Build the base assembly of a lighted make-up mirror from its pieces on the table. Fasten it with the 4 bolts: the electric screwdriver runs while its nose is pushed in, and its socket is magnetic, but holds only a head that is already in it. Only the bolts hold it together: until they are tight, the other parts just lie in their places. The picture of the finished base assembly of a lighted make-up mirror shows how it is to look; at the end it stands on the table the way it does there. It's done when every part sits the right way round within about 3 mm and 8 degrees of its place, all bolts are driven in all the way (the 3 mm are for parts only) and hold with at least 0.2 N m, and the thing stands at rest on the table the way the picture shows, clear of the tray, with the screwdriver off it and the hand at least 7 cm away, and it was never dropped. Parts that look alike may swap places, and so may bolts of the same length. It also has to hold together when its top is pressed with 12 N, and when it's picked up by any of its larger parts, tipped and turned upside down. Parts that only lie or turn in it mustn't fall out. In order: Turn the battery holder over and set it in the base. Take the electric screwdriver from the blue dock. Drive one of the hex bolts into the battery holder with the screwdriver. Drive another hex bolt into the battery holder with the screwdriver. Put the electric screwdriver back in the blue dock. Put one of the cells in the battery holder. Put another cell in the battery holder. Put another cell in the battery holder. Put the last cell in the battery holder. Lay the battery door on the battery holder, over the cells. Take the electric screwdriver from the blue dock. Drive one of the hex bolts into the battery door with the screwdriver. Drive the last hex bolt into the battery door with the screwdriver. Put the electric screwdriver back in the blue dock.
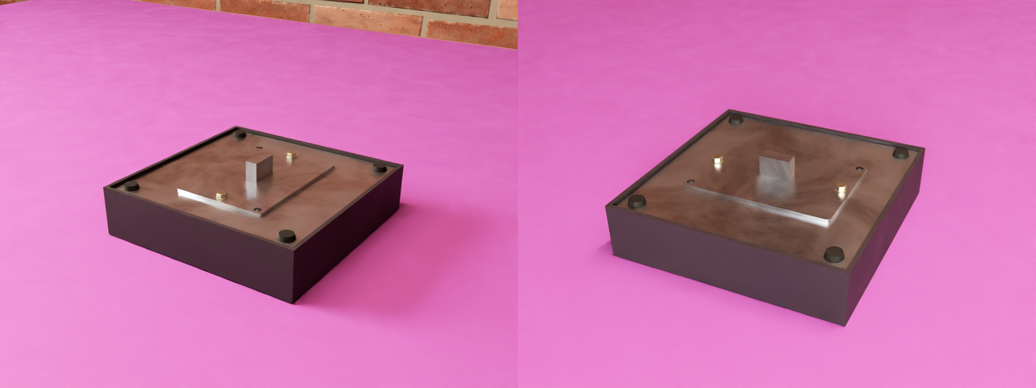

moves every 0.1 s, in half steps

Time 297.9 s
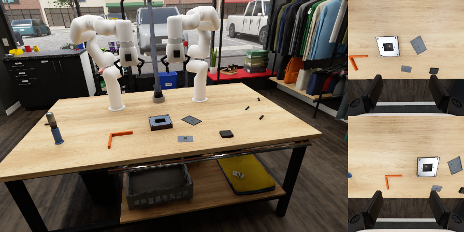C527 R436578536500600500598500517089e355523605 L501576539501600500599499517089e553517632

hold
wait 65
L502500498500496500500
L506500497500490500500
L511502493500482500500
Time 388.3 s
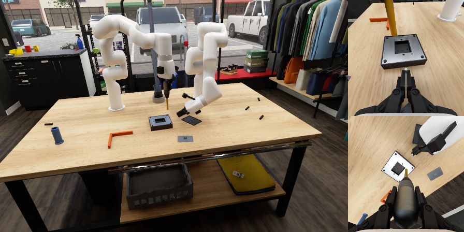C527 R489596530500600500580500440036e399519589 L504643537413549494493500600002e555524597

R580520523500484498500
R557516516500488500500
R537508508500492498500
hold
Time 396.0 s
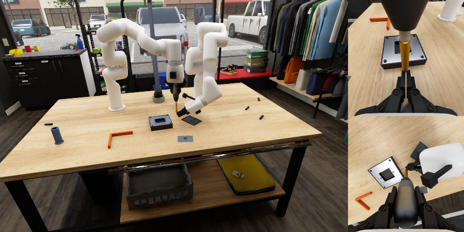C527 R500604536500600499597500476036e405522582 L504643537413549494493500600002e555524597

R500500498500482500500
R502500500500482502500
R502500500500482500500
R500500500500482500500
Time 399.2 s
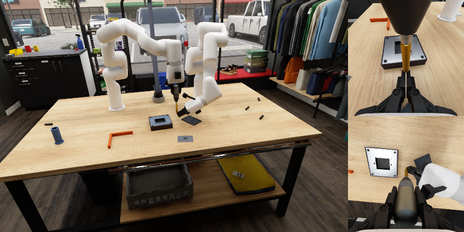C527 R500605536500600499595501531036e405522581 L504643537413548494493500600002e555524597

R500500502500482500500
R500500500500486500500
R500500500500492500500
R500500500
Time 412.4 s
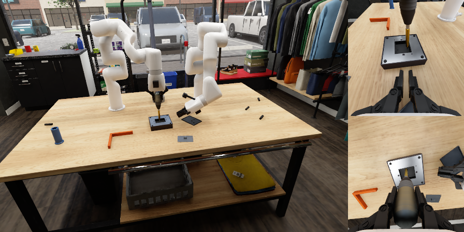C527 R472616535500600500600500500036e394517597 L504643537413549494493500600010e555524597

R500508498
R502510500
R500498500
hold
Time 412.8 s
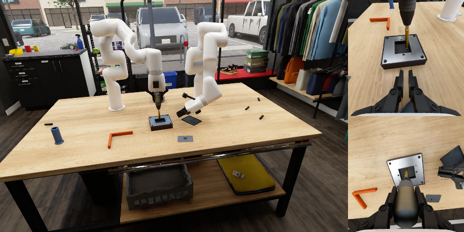C527 R472616535500600500600500500036e394517597 L504643537413549494493500600010e555524597

hold
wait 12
R502498500
hold
R504498502
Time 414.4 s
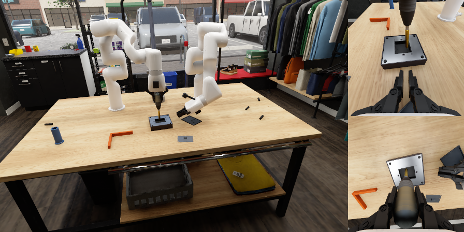C527 R472616535500600500600500500036e394517597 L504643537413549494493500600010e555524597

hold
R502498502
hold
R498500500
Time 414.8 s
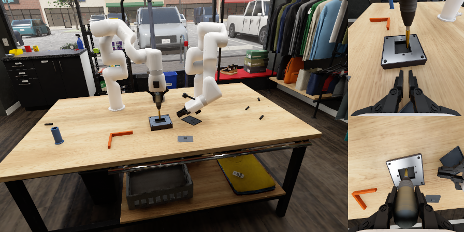C527 R473616535500600500600500500036e394517597 L504643537413549494493500600010e555524597

R498502500
R498504500
R500504500
R500504498
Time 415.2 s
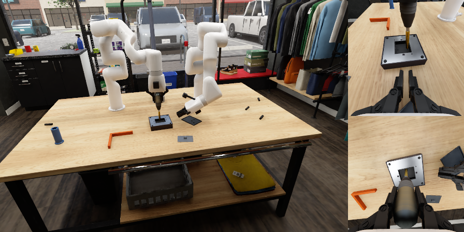C527 R472617535500600500600500500036e394517597 L504643537413549494493500600010e555524597

R500502498
hold
hold
hold
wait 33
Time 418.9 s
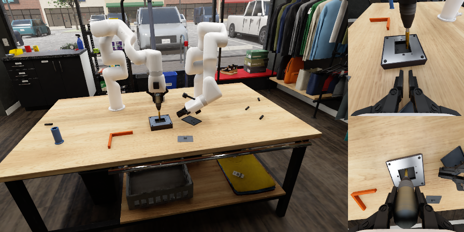C527 R472618535500600501600500500036e394517596 L504643537413549494493500600010e555524597

R500504500 L514498504
R500508500 L533494508
R500512502 L551490508500502498500
R500514502 L557488512499508494500
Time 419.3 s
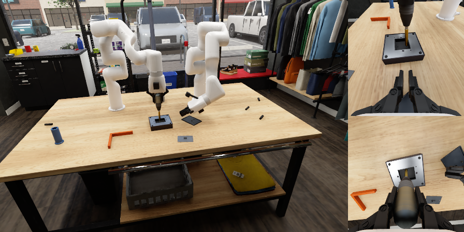C527 R472618535500600501600500500036e394517596 L510642538413549494493500600010e556523599

R500514502 L547490507498514486500
R500514500 L524496503498522480500
R498514502 L510498497497528475500
R498514502 L506500499495530473500
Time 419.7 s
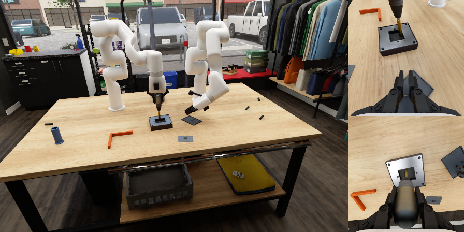C527 R473619535499600501600501500036e395517595 L518641539421561505508502600010e555522603

L504500500495530473500
R498516502 L506498499495530473500
L508500497495528473500
L506500499495528473500
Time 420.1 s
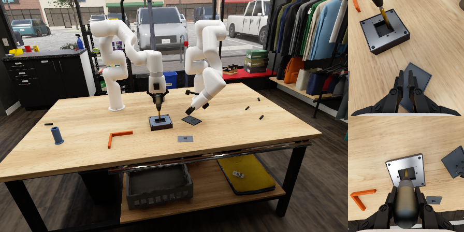C527 R472619535499600501600501501036e395517595 L519641539437576518530502595010e552521604

L506502501493528473500
R498516502 L506502499489528475500
L506504499486528476500
L506504497484530476500
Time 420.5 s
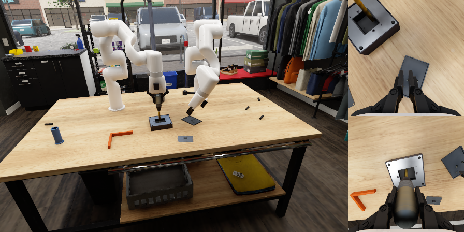C527 R473619535499600501600501501036e395517595 L521641538457587523550502587010e549520606

R498516502 L508508499484528478500
L508508497484526478500
L506506497482528478500
R498514502 L507506495482530478500
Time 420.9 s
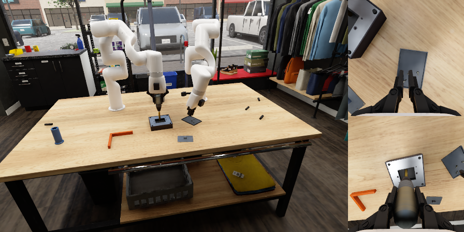C527 R473619535499600501600501501036e395517595 L523643537476595519567502574010e547519609

L507506495482528480500
L506506499480528482500
L504506498478528483500
L504508496477528485500
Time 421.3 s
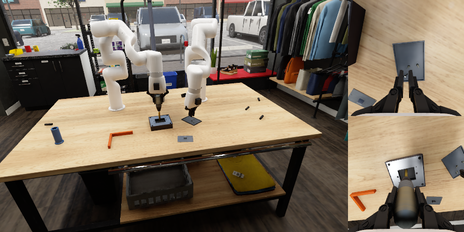C527 R472619535499600501600501501036e395517595 L524644536493599507582502557010e545518613

R498514502 L504508496477526487500
L502506496475528487500
L502506496473528487500
L504506496475526489500
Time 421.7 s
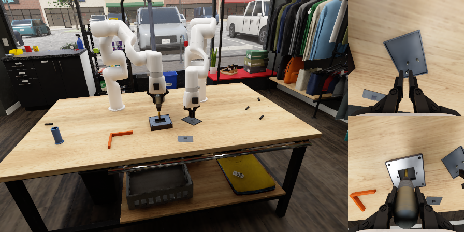C527 R472619535499600501600501501036e395517595 L525646535503599489593502538010e544517617

R498514502 L504504496477526491500
L504506496477526491500
R498514502 L502506496481520492500
L500506498487514495500
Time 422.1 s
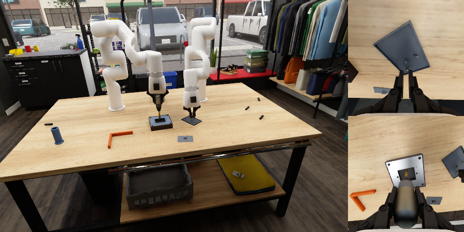C527 R472619535499600501600501501036e395517595 L525647534506596472598500520010e545517618

L500502500492508497500
L500502502498504500500
hold
hold
